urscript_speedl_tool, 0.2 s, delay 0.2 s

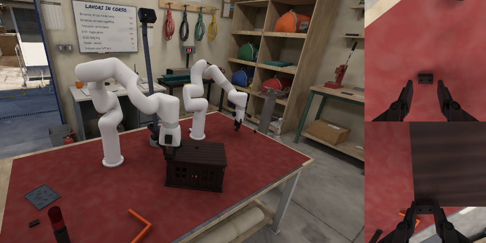R -35 550 810, 0 100 -1, 99 0 -10, 32. L 506 711 1504, 0 100 0, 8 0 -100, 47. Camera 762, 2 42 91, 100 -5 0

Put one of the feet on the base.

speedl(in_tool([0.017, 0.001, 0.008, 0.00, 0.00, 0.00]), a=5) # right
rq_move(196) # right
speedl(in_tool([0.000, 0.001, 0.000, 0.00, 0.00, 0.00]), a=5) # left
rq_move(122) # left
